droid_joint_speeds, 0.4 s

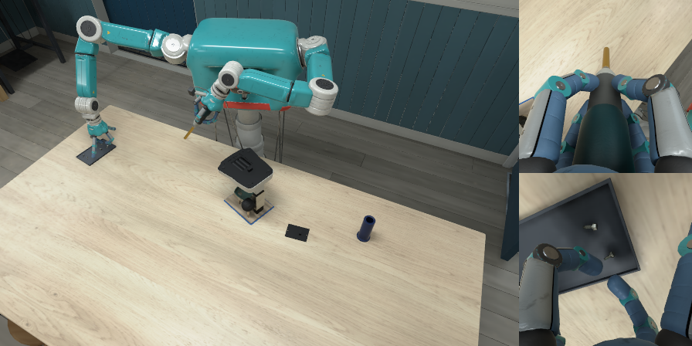R joints 50 108 -105 102 -76 33 91, 217 -631 29, 0 -1 -100, 10 99 -1, 12, tips 0 -13 111, 94 0 111, 0 12 111, -93 0 111. L joints 91 25 -62 106 -90 66 -10, 343 -119 315, 0 -57 -82, -34 -77 54, 22, tips 0 17 123, 17 0 123, 0 -19 122, -18 0 122. Torso joints 442. Base. Camera 1287 197 1079, -67 -8 -74, -10 99 -1

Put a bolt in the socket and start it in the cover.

[-0.09, -0.17, -0.04, -0.12, 0.05, -0.13, 0.03, 0.90, 0.000, 0.000, 0.000, 0.000, 0.000, 0.000, 0.000, 0.000, 0.000, 0.000, 0.000, 0.000, 0.00, 0.00, 0.00, 0.00, 0.00, 0.00, 0.00, 0.94, 0.000, 0.000, 0.000, 0.000, 0.000, 0.000, 0.000, 0.000, 0.000, -0.002, 0.000, 0.000, 0.000, 0.000, 0.000, 0.000]
